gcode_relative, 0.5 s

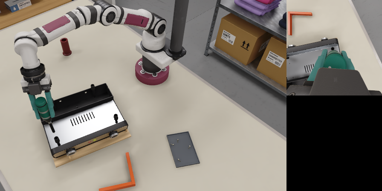R 573 85 246, 17 27 -95, 85 -53 0, 34. Camera 692 695 970, -44 -48 -76, -75 66 1

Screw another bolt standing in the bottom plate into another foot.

G91 G1 X2.3 Y8.9 Z-2.8 A0.0 B0.0 C0.0 S0.0
